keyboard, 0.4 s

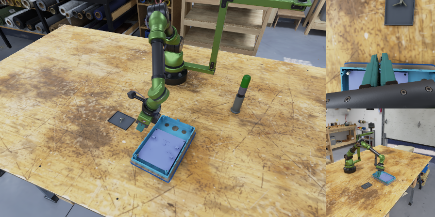R -102 635 515, -37 92 9, 32 3 95, 8. Camera 1481, -1 72 70, 100 2 0

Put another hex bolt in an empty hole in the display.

> d35 r3 s54 k10 e21 l15 x2
